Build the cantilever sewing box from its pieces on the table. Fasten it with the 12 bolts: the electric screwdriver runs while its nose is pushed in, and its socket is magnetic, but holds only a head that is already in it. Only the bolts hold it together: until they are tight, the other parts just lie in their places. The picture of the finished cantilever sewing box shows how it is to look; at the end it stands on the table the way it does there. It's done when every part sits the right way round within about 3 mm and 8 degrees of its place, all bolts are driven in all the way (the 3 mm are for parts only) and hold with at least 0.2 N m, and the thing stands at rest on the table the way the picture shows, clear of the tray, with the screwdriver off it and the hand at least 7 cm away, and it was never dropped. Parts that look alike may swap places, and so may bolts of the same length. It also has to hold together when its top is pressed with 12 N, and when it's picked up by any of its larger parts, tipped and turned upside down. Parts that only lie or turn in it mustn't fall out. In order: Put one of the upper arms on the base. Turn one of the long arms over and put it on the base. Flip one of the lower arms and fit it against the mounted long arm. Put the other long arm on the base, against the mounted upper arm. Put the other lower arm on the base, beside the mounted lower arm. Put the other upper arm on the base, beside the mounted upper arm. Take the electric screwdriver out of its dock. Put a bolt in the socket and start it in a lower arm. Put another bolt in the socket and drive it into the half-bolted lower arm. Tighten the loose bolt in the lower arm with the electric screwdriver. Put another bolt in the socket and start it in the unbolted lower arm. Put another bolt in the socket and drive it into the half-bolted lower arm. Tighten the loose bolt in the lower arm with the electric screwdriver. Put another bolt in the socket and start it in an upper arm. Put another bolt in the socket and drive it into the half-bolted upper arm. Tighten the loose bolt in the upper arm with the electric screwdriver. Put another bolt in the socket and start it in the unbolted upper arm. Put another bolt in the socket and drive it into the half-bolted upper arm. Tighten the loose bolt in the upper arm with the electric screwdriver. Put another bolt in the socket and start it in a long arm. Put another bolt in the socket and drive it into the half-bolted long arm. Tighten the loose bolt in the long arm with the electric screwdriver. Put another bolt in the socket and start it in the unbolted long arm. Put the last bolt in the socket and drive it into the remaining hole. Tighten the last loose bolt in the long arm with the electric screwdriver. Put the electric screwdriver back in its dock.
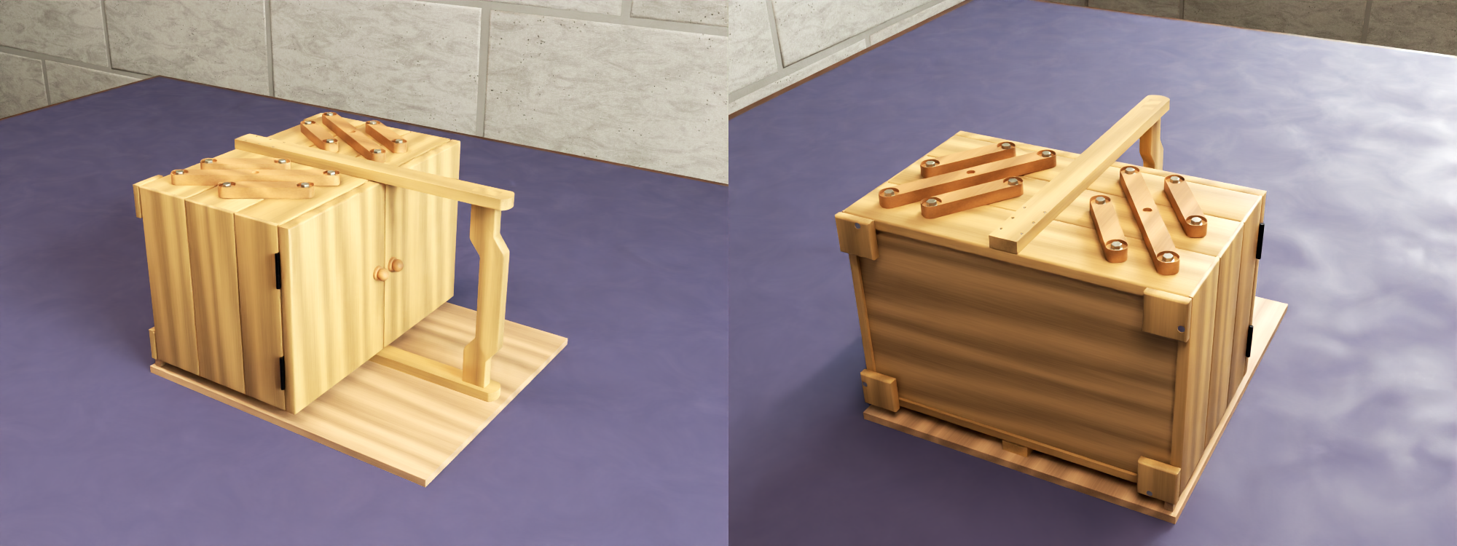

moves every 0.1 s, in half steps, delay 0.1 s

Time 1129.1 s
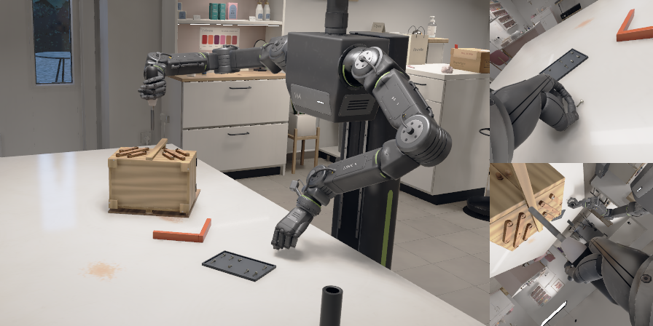C515 R425578713447517417584522451000t514541601i518546604m504529599r489539603l477539591e484561809 L527657620483597514564500577000t515465589i516455591m506463555r492465549l482465544e601577590

L509476492t500507501i499494501m500501507r500502506l501502505
L506484495500502500500r500501504
Ll500500503
Lm499499502r500500502
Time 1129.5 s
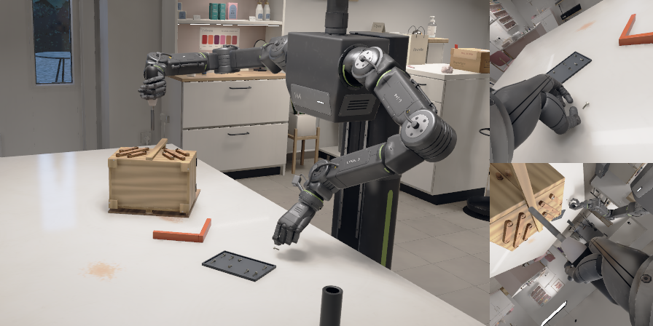C515 R425578713447517417584522451000t514541601i518546604m504529599r489539603l477539591e484561809 L528654619483598514565500576002t515472590i515449592m506464561r492466555l483467549e603574589

Lr500500501l500500501
Lm500500501
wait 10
L501500501
L500502503
L498504504500502500500
L496506504
